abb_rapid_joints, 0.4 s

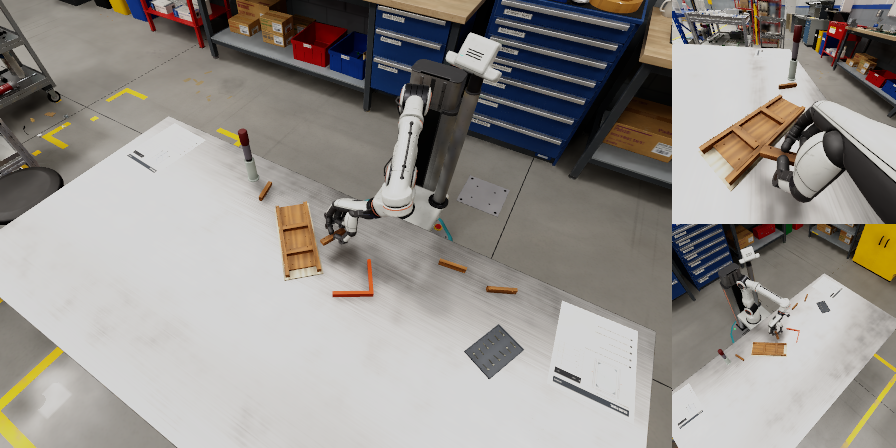R joints -18 -7 112 -76 105 119, 510 -54 830, 44 -20 -88, -45 -89 -3, 0, tips 24 51 155, 26 80 157, 9 63 91, -14 60 82, -31 59 74. Torso joints 179. Base. Camera 1155 350 1847, -53 -32 -78, -52 86 0
MoveAbsJ [-17.9,-7.1,112.5,-76.3,105.1,118.9], vmax, fine, tool0;
g_MoveTo 0.0;
Set_thumb [24.1,51.0,154.5];
Set_index [26.0,80.4,157.3];
Set_middle [9.4,62.9,91.1];
Set_ring [-13.9,60.0,81.8];
Set_little [-30.6,58.6,74.0];
Set_torso [178.8];
Set_base [0.0,0.0,0.0];

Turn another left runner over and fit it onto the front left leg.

MoveAbsJ [-4.9,-6.9,111.9,-76.5,103.9,116.8], vmax, fine, tool0;
Set_thumb [25.0,54.5,152.2];
Set_index [26.3,76.6,155.6];
Set_middle [9.4,62.6,91.8];
Set_ring [-14.0,60.3,81.6];
Set_little [-29.5,57.8,74.7];
Set_base [0.0,0.2,0.0];
